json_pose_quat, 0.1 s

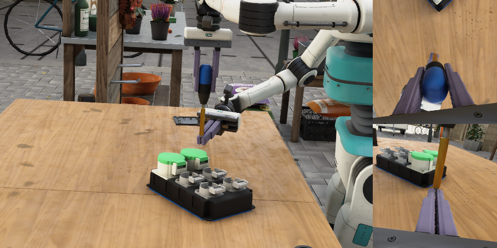R 475 64 825, 26 95 -19, 97 -26 0, 3. L 478 74 983, 0 1 -100, 98 18 0, 36. Base. Camera 337 1789 1363, 10 -96 -27, -99 -12 6
{"right": {"position": [0.475, 0.064, 0.825], "rotation": [0.386, -0.613, -0.469, -0.505], "gripper": 0.003}, "left": {"position": [0.478, 0.074, 0.983], "rotation": [0.003, -0.640, -0.769, -0.001], "gripper": 0.036}, "base": [0.000, 0.000, 0.000]}

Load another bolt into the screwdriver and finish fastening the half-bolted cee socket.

{"right": {"position": [0.475, 0.064, 0.826], "rotation": [0.387, -0.611, -0.469, -0.506], "gripper": 0.000}, "left": {"rotation": [0.001, -0.496, -0.868, -0.002], "gripper": 0.000}}
